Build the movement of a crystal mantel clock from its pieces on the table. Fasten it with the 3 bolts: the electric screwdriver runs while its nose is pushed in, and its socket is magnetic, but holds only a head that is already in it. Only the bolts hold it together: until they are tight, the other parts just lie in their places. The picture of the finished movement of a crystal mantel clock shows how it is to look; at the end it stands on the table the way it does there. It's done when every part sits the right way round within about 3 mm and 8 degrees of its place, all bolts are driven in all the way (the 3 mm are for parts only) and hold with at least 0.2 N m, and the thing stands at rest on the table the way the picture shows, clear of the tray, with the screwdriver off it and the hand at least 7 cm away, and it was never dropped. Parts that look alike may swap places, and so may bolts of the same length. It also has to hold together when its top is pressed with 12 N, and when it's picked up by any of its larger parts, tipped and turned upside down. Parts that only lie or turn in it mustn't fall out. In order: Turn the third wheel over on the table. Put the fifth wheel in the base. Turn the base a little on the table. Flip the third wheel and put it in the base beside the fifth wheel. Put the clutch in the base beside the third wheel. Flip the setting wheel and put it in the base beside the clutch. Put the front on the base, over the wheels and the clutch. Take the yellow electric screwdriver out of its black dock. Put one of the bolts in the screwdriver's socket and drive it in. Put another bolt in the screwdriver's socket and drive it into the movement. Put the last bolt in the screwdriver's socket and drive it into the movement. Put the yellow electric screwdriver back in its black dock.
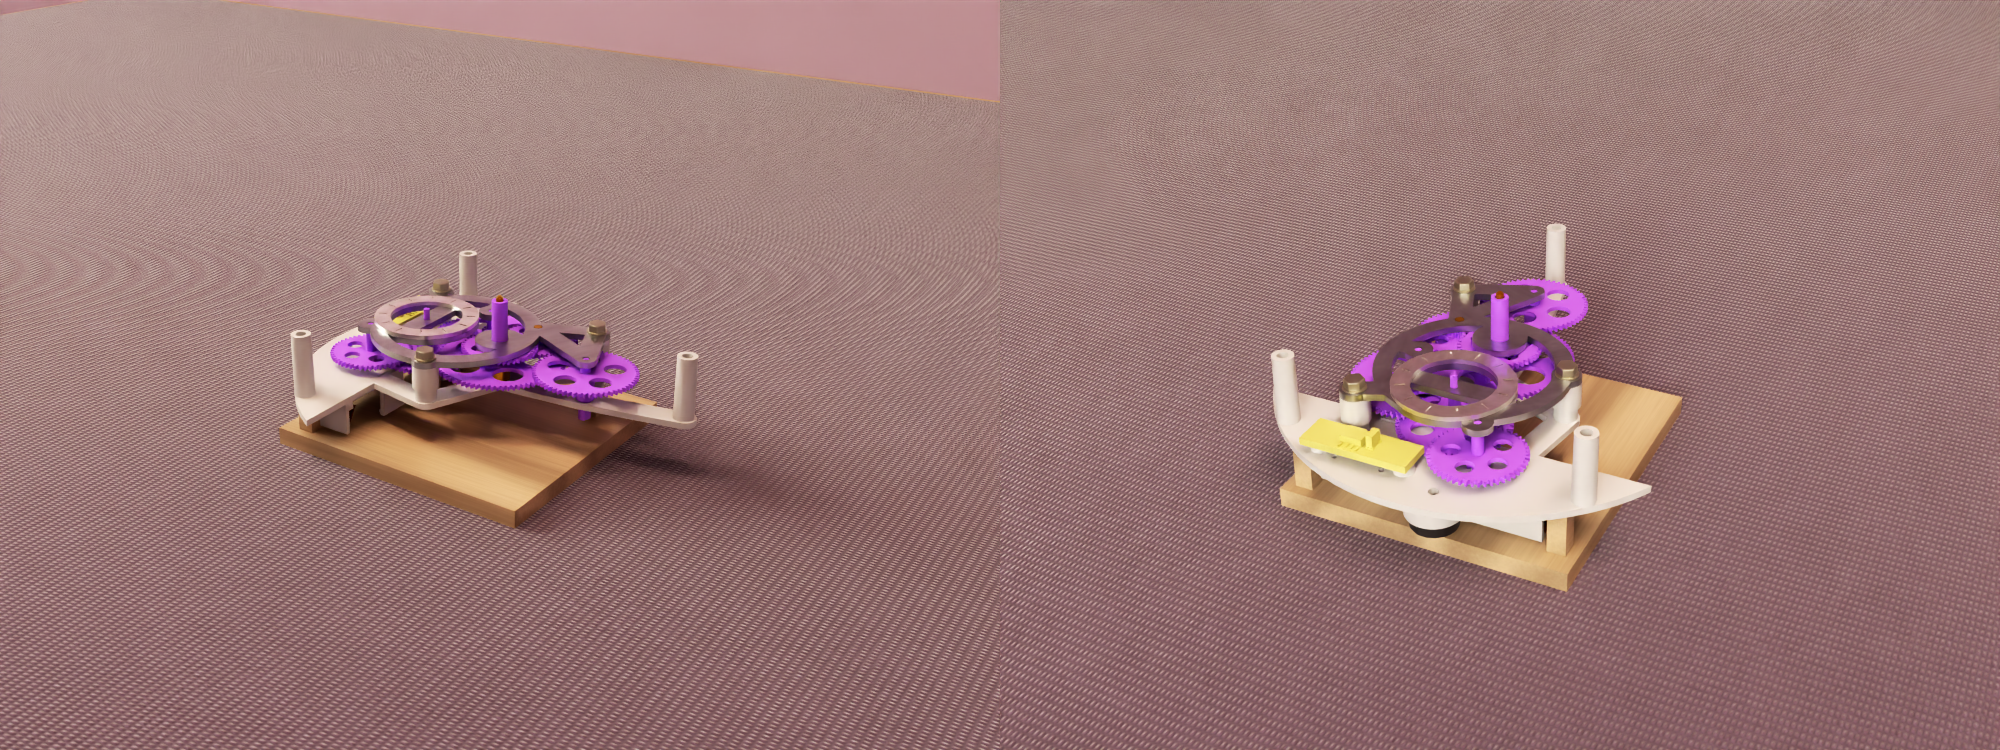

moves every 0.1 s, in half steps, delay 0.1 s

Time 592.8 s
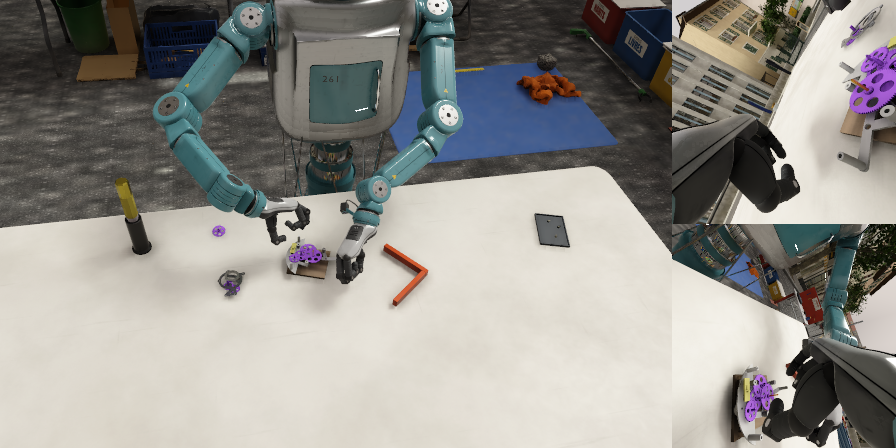C546 R480756485533592479582482554025t516519607i516575607m506543574e408708538 L520766457511589455552534579004t518467606i518439608m507457574e574717551

R436494520524524508500t500499500
R437494518524524508500
R440496518522524509500
R443498518521526510500
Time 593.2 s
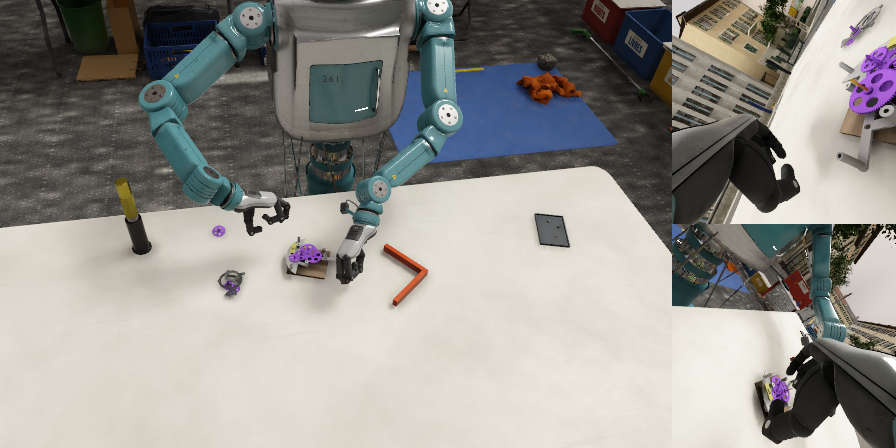C546 R467755489525596490592480535025t516519607i516575607m506543574e400704543 L520767457511589455552533579004t518467606i518439608m507457574e574717551

R443502518521526510500
R443506518521526510500
R443508518520526512500
R440510518518526513500e473472523
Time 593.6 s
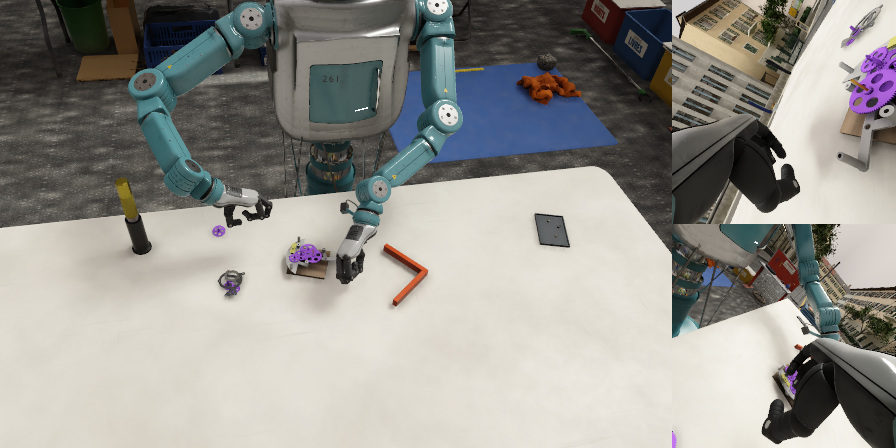C546 R454756494516599500598484513026t516519607i516575607m506543574e393700549 L520767457511589455552533579004t518467606i518439608m507457574e574717551

R437514518519526515500
R437522518518526516500
R440536518515526516500
R447546517514524514500
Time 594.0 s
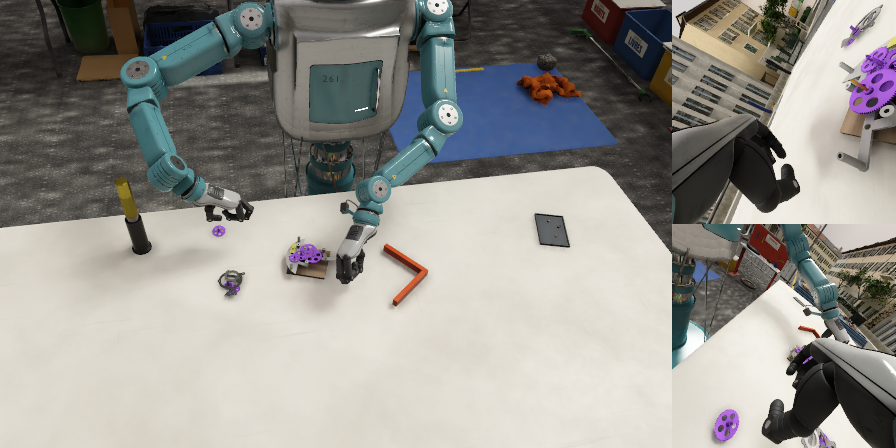C546 R441761498506599511600495493026t516519607i516575607m506543574e389696554 L520767457511589455552533579004t518467606i518439608m507457574e574717551

R457550516512520513500
R471550513510514510500
R486540511504510507500
R494532508501504504500
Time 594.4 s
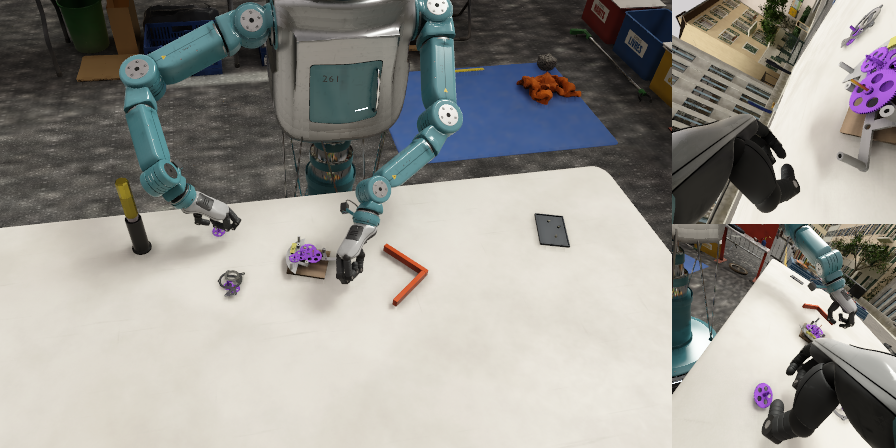C546 R434771501500598517598503481026t516519607i516575607m506543574e388697556 L520767457511589455552533579004t518467606i518439608m507457574e574717551

R498522507
R498516504
R500508503500500500500
hold
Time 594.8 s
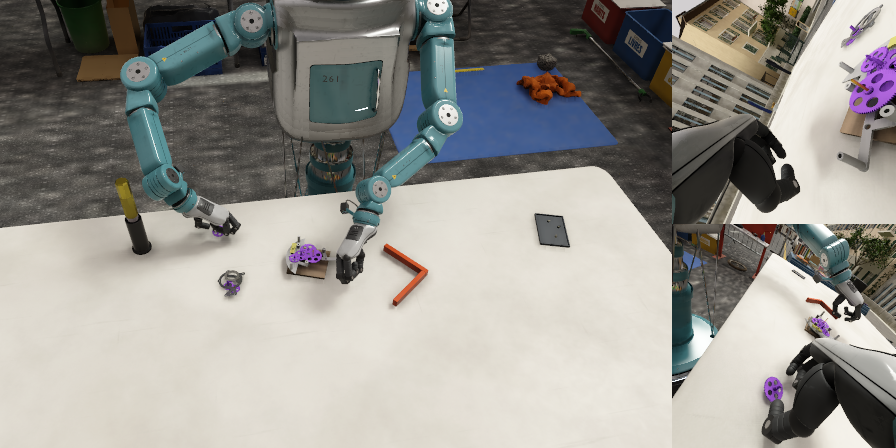C546 R433775502500598518598504480026t516519607i516575607m506543574e388698556 L520767457511589455552533579004t518467606i518439608m507457574e574717551

R500500500
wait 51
R500502500
R501510504500502500500
R501514507
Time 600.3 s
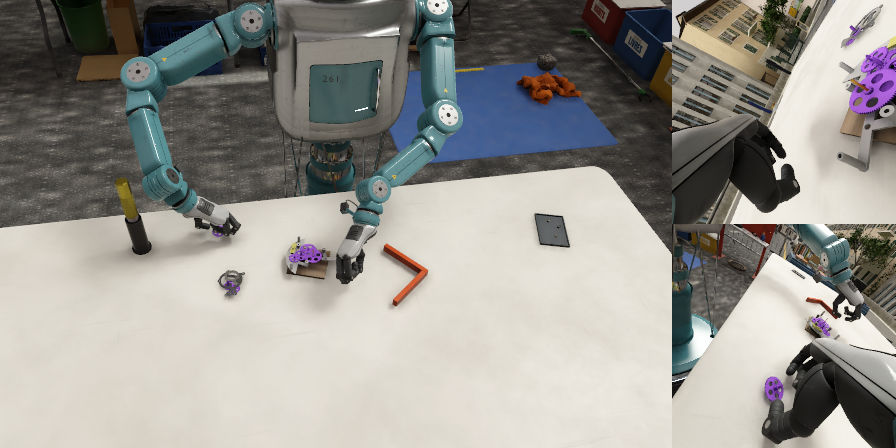C546 R433775502500598517598504480026t516519607i516575607m506543574e388699556 L520767457511589455552533579004t518467606i518439608m507457574e574717551

R500514506
R500510503
R501508501500502500500
hold
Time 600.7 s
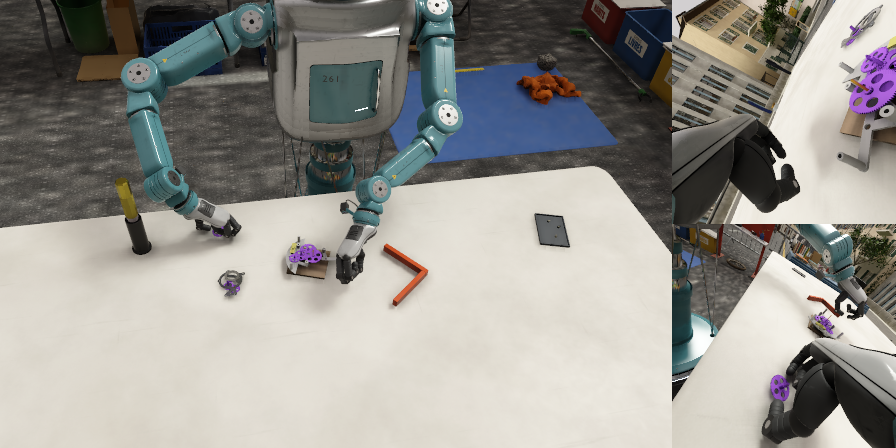C546 R433778503500598518598504480026t516519607i516575607m506543574e388699557 L520767457511589455552533579004t518467606i518439608m507457574e574717551

R499502501
Rt500502500i500499500
Rt501505500i501495501
hold
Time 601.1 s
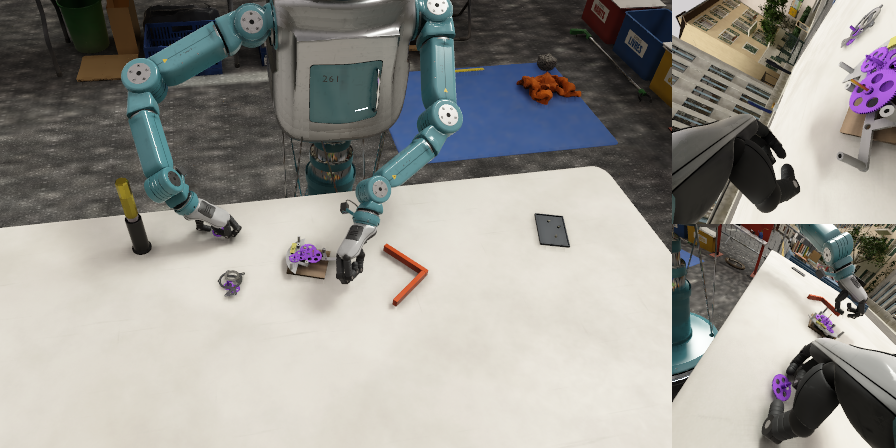C546 R433778503500598518598504479024t516519607i517575607m506543574e388699557 L520767457511589455552533579004t518467606i518439608m507457574e574717551

Ri500495500
Ri500495500
hold
Rt499498500i500499500
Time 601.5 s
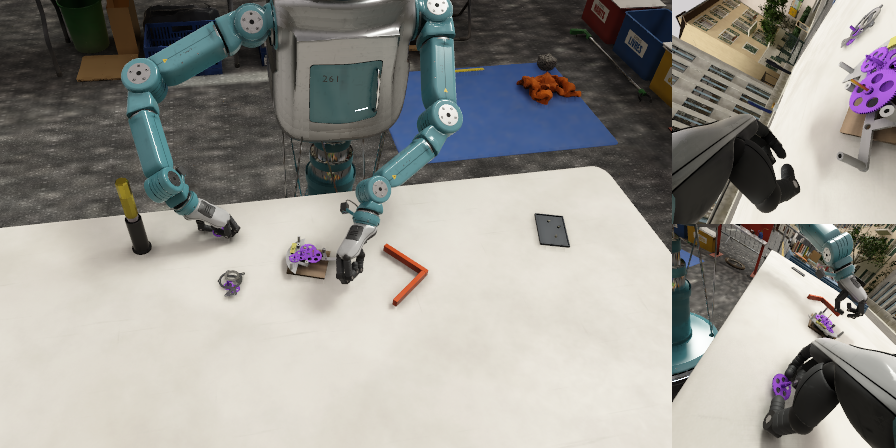C546 R433778503500598518598504479018t517523607i517569608m506543574e388699557 L520767457511589455552533579004t518467606i518439608m507457574e574717551

Rt499500499i500499499m500500498
Rt500501499m500500497
Rt500502499i500498499
Rm500500497
